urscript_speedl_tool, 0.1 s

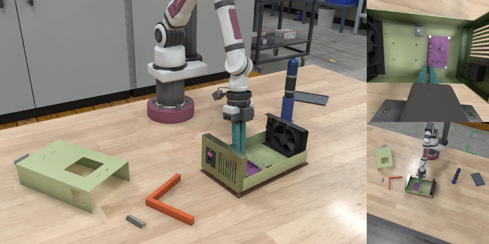R 155 545 924, 4 98 -18, -83 -7 -55, 6. Camera 583, 0 44 90, 100 0 0

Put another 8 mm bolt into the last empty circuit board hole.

speedl(in_tool([0.000, 0.000, 0.000, 0.00, 0.00, 0.00]), a=5)
rq_move(254)
